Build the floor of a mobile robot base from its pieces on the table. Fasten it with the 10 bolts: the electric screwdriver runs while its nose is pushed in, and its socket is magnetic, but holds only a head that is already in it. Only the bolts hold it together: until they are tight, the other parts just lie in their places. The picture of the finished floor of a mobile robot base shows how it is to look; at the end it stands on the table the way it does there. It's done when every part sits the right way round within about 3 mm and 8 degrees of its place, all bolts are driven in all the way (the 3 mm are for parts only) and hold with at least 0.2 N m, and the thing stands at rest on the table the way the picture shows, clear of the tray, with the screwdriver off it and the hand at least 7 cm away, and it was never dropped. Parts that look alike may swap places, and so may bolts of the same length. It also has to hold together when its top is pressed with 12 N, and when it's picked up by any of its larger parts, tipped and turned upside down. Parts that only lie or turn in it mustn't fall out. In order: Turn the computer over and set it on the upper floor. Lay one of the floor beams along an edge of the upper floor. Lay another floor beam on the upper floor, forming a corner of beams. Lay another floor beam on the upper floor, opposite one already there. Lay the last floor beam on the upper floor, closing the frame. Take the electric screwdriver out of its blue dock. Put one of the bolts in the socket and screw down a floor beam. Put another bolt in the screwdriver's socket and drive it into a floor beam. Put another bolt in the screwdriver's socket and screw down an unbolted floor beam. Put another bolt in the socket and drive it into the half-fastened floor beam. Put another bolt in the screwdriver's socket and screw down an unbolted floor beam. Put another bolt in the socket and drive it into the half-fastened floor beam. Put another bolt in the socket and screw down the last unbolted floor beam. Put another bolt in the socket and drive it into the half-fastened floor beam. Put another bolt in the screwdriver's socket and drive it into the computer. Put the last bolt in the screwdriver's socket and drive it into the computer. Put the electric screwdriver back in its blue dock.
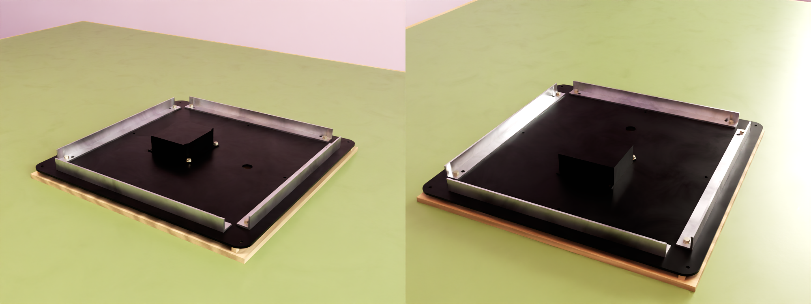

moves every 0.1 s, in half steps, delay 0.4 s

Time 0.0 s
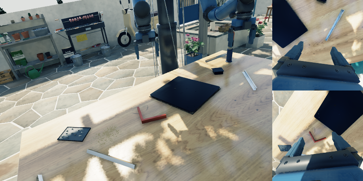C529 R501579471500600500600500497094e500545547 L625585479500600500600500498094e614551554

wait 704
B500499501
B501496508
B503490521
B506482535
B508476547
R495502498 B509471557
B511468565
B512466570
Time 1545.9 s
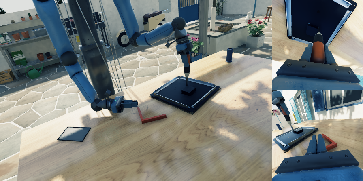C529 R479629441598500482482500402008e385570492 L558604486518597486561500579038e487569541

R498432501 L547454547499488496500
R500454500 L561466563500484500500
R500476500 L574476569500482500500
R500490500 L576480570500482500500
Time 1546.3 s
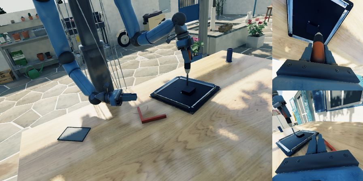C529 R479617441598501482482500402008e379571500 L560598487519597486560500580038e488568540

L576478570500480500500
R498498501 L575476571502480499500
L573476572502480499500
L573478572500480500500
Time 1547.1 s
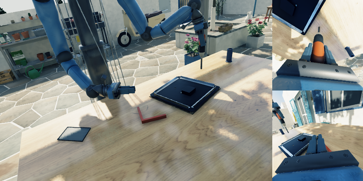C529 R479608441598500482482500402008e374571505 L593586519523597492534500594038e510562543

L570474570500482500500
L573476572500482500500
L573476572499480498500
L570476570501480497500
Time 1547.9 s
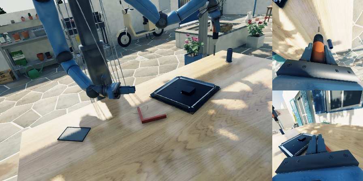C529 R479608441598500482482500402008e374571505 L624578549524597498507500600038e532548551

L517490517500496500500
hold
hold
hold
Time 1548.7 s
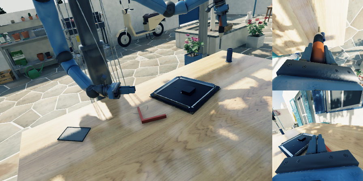C529 R479608441598500482482500402008e374571505 L638574563524597501495500600038e546533557

hold
B500504500
B500514500
B500525500
B500534500
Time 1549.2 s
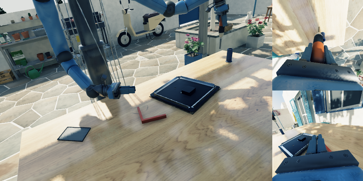C529 R479608441598500482482500402008e374571505 L638574563524597501495500600038e546533557

B500540500
B500541500
B500538500
B500532500
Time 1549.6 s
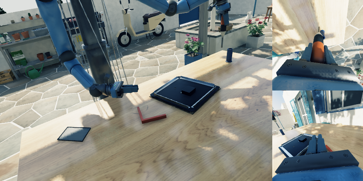C529 R487608446598500482482500402008e383571510 L646573567525597501495500600038e554533562

B500523499
B499511499
hold
hold
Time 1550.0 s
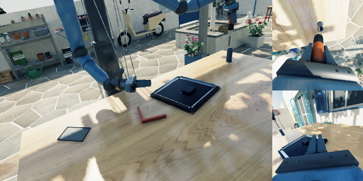C529 R502609454598501482482500402008e394571516 L661575575524597501495500600038e566533569

hold
hold
hold
hold
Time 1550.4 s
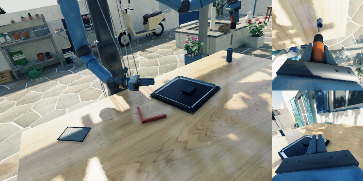C529 R505608456598501482482500402008e400571519 L664575577524597501495500600038e572533572

hold
hold
hold
hold
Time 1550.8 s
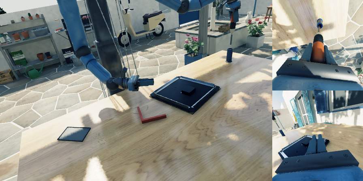C529 R505609456598501482482500402008e400571519 L664574577524597501495500600038e571533571

hold
hold
hold
hold
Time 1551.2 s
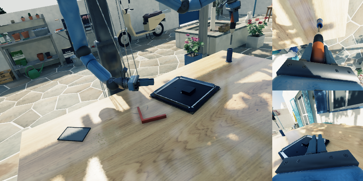C529 R504608456598500482482500402008e400571519 L664574577524597501495500600038e571533572

hold
hold
hold
hold
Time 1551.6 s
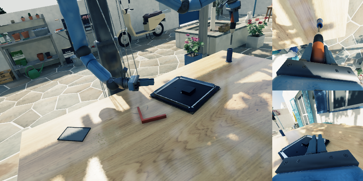C529 R505608456598500482482500402008e400571519 L664574577524597501495500600038e571533572

hold
hold
hold
hold
hold
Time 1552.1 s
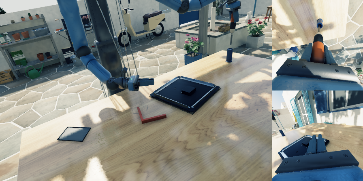C529 R505608456598500482482500402008e400571519 L664574577524597501495500600038e571533572

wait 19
L498500501
L497512503
L497528503
L497544503
L497556503
L497564503
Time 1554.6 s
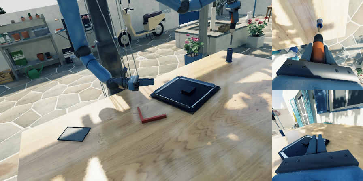C529 R505608456598500482482500402008e400571519 L664576577524597501495500600038e571533572

L498566501
L499566498
L499560496
L499546498
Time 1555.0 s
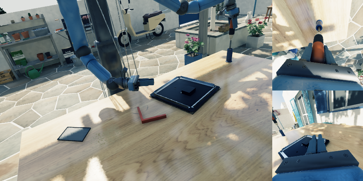C529 R505608456598500482482500402008e400571519 L664586578524597501495500600038e570535572

L500530500
L500518500
L500510500
L500506500
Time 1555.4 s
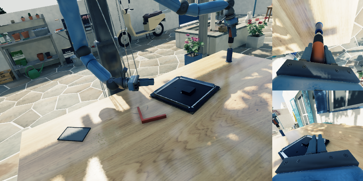C529 R505608456598500482482500402008e400571519 L664602577524597501495500600038e570535572

L497504499
hold
hold
L497498499500500500500
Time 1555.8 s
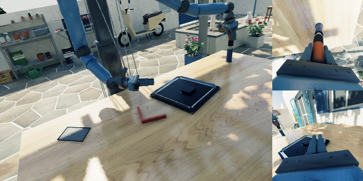C529 R505608456598500482482500402008e400571519 L664607577524597501495500600038e572533572

hold
hold
hold
hold
hold
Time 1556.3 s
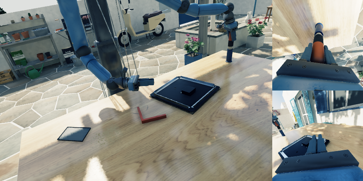C529 R505608456598500482482500402008e400571519 L664607577525597502495500600038e571533572

hold
hold
hold
hold
hold
hold
L497500499500500500522
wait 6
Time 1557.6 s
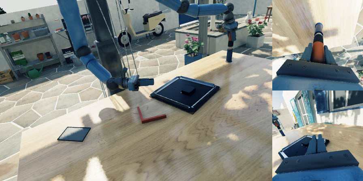C529 R505608456598500482482500402008e400571519 L664607577525597502495499600038e571534571

hold
L501494502
L500488500
L498476501
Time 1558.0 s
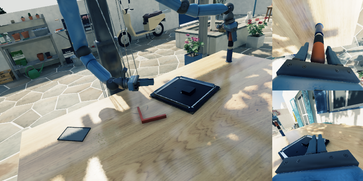C529 R505608456598500482482500402008e400571519 L664607577525597502495499600060e571533571

L498460501
L500444500
L499430498
L499428498
L500436500
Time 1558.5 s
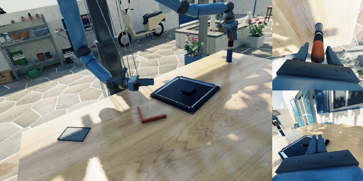C529 R505608456598500482482500402008e400571519 L664603577525597502495500600060e570535572

L499452503
L499468503
L501482502
hold
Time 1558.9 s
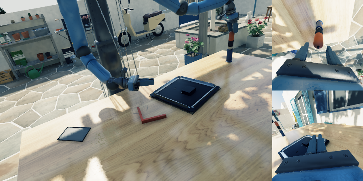C529 R505608456598500482482500402008e400571519 L664588577525597502495500600060e569536571

hold
hold
hold
hold
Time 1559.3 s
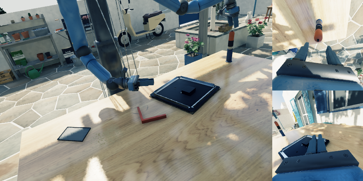C529 R505608456598500482482500402008e400571519 L664582578525597502495500600060e570535572

hold
hold
hold
hold
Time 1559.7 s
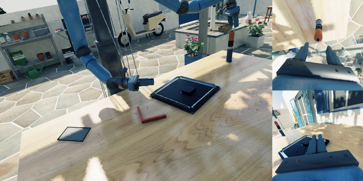C529 R505608456598500482482500402008e400571519 L664582578525597502495500600060e570535572

hold
hold
hold
hold
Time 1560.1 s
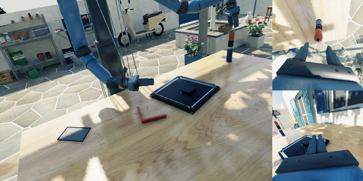C529 R505608456598500482482500402008e400571519 L664582578525597502495500600060e570535572

done
